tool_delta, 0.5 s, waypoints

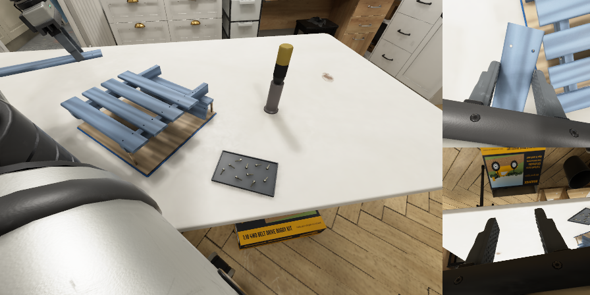R 446 209 -7, -18 87 47, -94 0 -35, 47. L -408 228 554, 22 97 12, 48 0 -88, 43. Base. Head 39 49. Camera 393, 0 76 65, 100 0 0

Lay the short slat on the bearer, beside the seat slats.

R500500500 L621602552483500565487 B500500500
